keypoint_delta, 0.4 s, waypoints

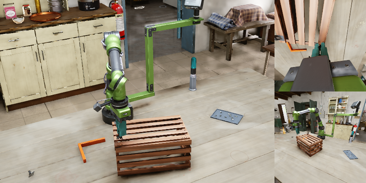R -95 775 1155, 0 100 0, 45 0 -89, 8. Camera 981, -2 46 89, 100 4 0

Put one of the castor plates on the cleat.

R501512501503499492496499507
